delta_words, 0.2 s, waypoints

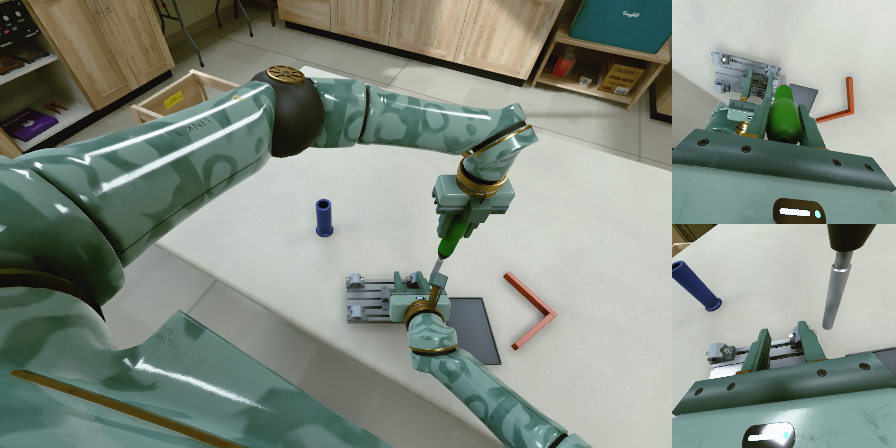R 161 655 357, 0 47 88, 100 0 0, 39. L 218 488 364, 0 100 0, 100 0 0, 36. Base. Camera 718, 0 79 61, 100 0 0

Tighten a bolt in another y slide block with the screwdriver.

R right 0 L up 10 near 1 close 10 B500500500
